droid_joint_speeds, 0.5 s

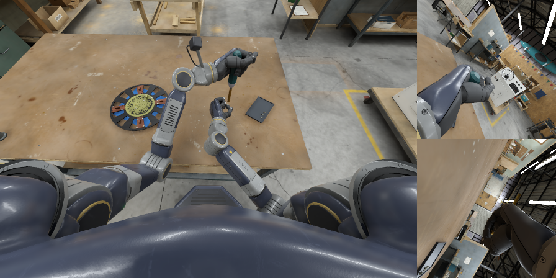R joints -13 3 -30 102 -67 -57 -17, 509 -90 860, 67 -71 -21, 72 69 0, 0, tips 18 41 106, 19 53 107, 7 45 63, -10 43 56, -22 42 51. L joints -11 33 -12 92 67 -52 41, 491 -152 1065, -27 -96 -4, -96 27 -5, 0, tips 35 -65 102, 20 -41 65, 5 -39 66, -9 -34 62, -22 -32 59. Torso joints 510. Base. Head 0 64. Camera 96 0 1350, 44 0 -90, 0 -100 0

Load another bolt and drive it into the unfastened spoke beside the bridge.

[0.15, -0.18, 0.15, 0.18, 0.42, 0.57, -0.48, 1.00, 0.000, 0.000, 0.000, 0.000, 0.000, 0.000, 0.000, 0.000, 0.000, 0.000, 0.000, 0.000, 0.000, 0.000, 0.000, 0.00, 0.00, 0.00, 0.00, 0.00, 0.00, 0.00, 1.00, 0.000, 0.000, 0.000, 0.000, 0.000, 0.000, 0.000, 0.000, 0.000, 0.000, 0.000, 0.000, 0.000, 0.000, 0.002, 0.000, 0.000, 0.000, 0.000, 0.00, 0.00]
